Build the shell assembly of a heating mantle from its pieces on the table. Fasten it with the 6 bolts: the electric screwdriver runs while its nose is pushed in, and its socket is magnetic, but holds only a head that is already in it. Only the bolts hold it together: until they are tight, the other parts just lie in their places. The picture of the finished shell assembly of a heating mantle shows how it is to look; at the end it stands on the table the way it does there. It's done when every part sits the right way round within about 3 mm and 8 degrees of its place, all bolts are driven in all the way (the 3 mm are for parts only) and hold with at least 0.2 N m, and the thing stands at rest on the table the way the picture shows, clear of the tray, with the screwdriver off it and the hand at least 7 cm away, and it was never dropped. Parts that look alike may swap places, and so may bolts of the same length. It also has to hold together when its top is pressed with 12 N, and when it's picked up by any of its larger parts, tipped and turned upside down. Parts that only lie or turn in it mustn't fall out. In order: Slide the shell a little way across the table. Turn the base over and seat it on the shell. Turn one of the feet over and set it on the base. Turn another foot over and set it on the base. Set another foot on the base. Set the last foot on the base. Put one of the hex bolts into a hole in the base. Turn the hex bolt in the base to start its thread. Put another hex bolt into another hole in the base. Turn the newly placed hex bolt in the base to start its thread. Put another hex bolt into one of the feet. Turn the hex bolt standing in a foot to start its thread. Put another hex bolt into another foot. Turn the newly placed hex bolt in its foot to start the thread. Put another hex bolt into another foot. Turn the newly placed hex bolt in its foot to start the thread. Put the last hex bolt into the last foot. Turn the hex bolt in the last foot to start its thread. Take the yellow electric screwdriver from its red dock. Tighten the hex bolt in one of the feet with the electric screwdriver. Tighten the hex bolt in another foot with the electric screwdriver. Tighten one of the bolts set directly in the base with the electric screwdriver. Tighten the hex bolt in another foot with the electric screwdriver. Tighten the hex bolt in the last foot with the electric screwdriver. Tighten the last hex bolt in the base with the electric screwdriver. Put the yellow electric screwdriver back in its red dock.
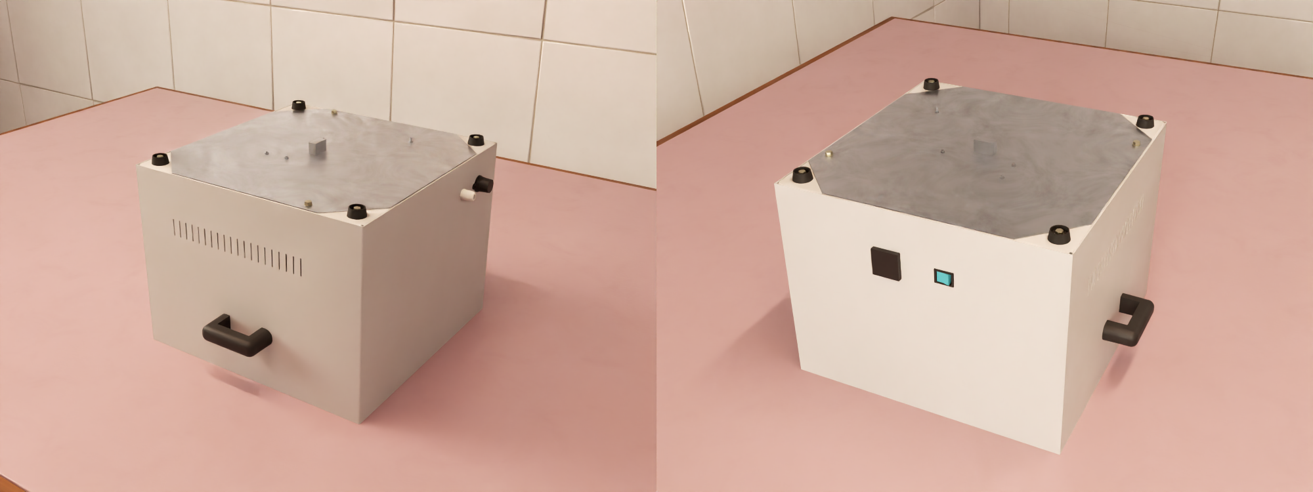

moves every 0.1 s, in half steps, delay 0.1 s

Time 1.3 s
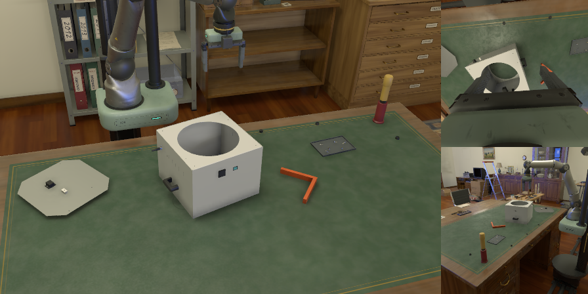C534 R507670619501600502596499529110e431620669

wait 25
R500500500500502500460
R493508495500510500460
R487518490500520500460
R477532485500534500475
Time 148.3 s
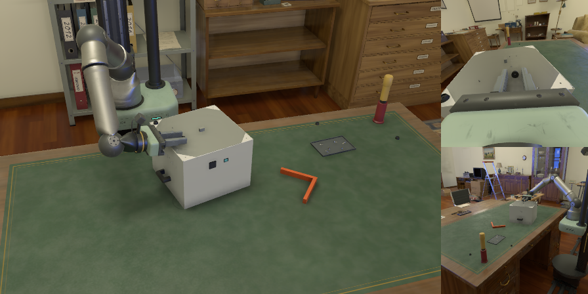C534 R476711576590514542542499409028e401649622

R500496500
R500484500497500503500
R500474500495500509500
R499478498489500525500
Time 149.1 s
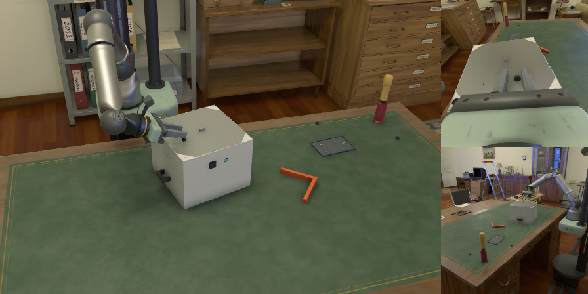C534 R476706576582544538543499410028e407638631

R496492498474500556500
R499494498474500556500
R499494498474500553500
R497494500474500553500
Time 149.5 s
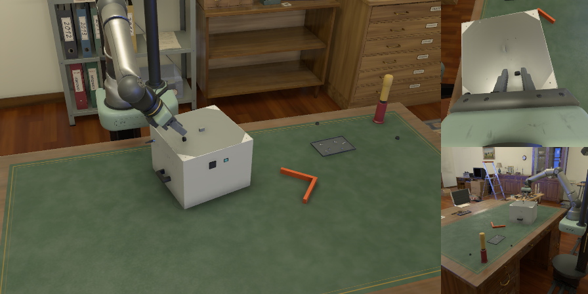C534 R475704575551582524543499410028e419629645

R497494500475500555500
R500496500475500552500
R499498498477500545500
R498496501483500533500
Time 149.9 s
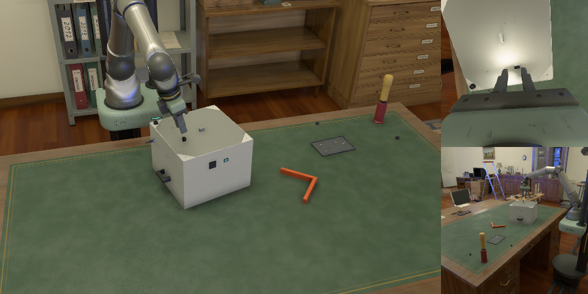C534 R475703575519598509543499410028e427627651

R498498501489500522500
R500500500
hold
hold
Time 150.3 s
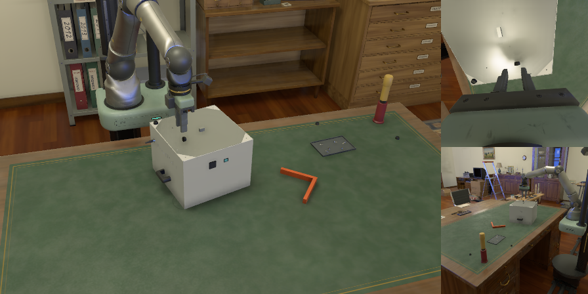C534 R475702575502600500544499410028e431627654

hold
R500500500
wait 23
R503506500498498504500
R506512501498494507500
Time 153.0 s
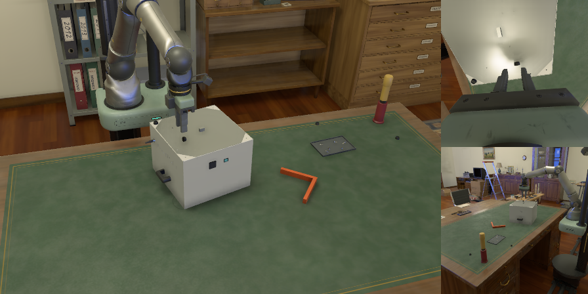C534 R475702575502600500544499410028e431627654

R510520499495490509500
R513526500492490512500
R514532501493490514500
R510536499495490512500
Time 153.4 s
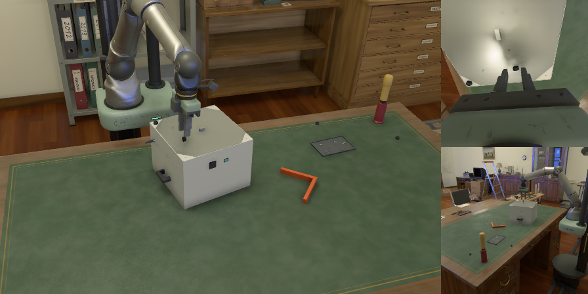C534 R477707576494600495550499413028e434628653

R506530501
R501522502498498501500
R500510500
R500504500500500500472
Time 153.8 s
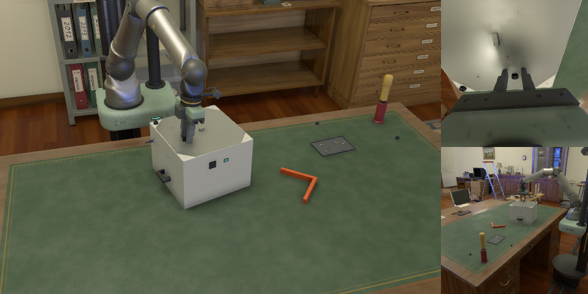C534 R478713576490599493553499415028e438629653

hold
hold
hold
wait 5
Re509500505
